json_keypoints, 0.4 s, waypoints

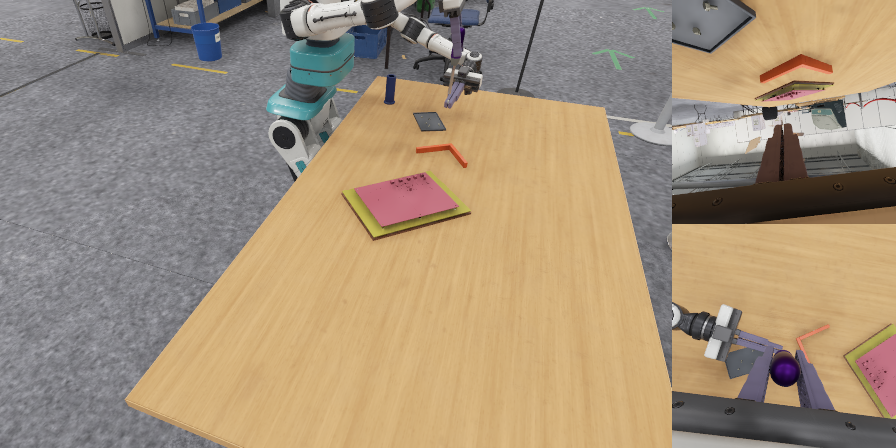R 535 -79 321, 26 0 -97, 0 -100 0, 32. L 533 -66 135, -17 -95 -25, 98 -17 0, 2. Base. Camera 647 -1538 783, -26 72 -64, 94 34 0
{"right": {"points": [504.1, -79.6, 436.7, 534.8, -53.0, 320.8, 535.0, -105.1, 320.6]}, "left": {"points": [553.3, 48.4, 165.8, 544.1, -67.8, 135.4, 522.4, -64.0, 135.3]}, "base": [0.0, 0.0, 0.000]}

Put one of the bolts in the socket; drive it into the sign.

{"right": {"points": [504.2, -78.8, 437.6, 535.1, -68.1, 321.7, 535.2, -88.4, 321.6]}, "left": {"points": [552.8, 45.5, 166.0, 544.1, -70.8, 135.5, 521.4, -66.8, 135.4]}, "base": [-0.1, 0.0, 0.000]}
